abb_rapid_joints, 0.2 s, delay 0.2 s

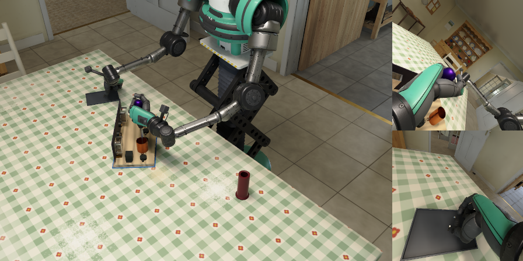R joints 23 2 -7 69 -35 -107 136, 460 -329 5, 19 -23 -95, -66 -75 5, 4, tips 17 33 106, 18 61 108, 6 43 74, -10 40 65, -21 39 59. L joints 27 22 -25 66 128 -73 -16, 466 48 196, -51 -86 4, -85 50 -13, 0, tips 35 -64 103, 20 -37 69, 5 -36 69, -9 -31 64, -22 -30 62. Torso joints 317. Base. Camera 989 1219 1069, -43 -64 -63, -83 56 -1
T_ROB_R: MoveAbsJ [23.4,1.7,-6.6,69.5,-35.5,-107.2,136.3], vmax, fine, tool0;
T_ROB_R: g_MoveTo 3.9;
T_ROB_R: Set_thumb [17.4,33.0,106.1];
T_ROB_R: Set_index [18.3,60.6,107.5];
T_ROB_R: Set_middle [6.2,43.2,73.6];
T_ROB_R: Set_ring [-9.7,40.1,65.1];
T_ROB_R: Set_little [-21.0,39.2,59.0];
T_ROB_L: MoveAbsJ [26.7,21.7,-24.8,65.5,128.1,-73.2,-16.0], vmax, fine, tool0;
T_ROB_L: g_MoveTo 0.0;
T_ROB_L: Set_thumb [35.4,-64.0,102.5];
T_ROB_L: Set_index [20.1,-37.3,68.9];
T_ROB_L: Set_middle [5.3,-35.9,68.7];
T_ROB_L: Set_ring [-9.1,-31.3,64.3];
T_ROB_L: Set_little [-21.6,-30.0,62.4];
Set_torso [316.9];
Set_base [0.0,0.0,0.0];

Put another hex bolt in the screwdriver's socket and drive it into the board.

T_ROB_R: MoveAbsJ [23.5,1.7,-6.5,68.7,-35.4,-106.6,136.7], vmax, fine, tool0;
T_ROB_R: g_MoveTo 4.4;
T_ROB_R: Set_thumb [17.4,32.8,106.2];
T_ROB_R: Set_index [18.2,60.9,107.6];
T_ROB_R: Set_middle [6.2,43.1,74.6];
T_ROB_R: Set_ring [-9.8,40.2,65.3];
T_ROB_R: Set_little [-20.9,39.2,59.4];
T_ROB_L: MoveAbsJ [26.7,21.9,-24.9,65.8,127.8,-73.1,-16.0], vmax, fine, tool0;
T_ROB_L: Set_thumb [34.2,-64.9,102.0];
T_ROB_L: Set_index [20.1,-45.3,54.9];
T_ROB_L: Set_middle [6.3,-42.9,57.7];
T_ROB_L: Set_ring [-10.5,-41.3,54.3];
T_ROB_L: Set_little [-22.6,-39.0,48.4];
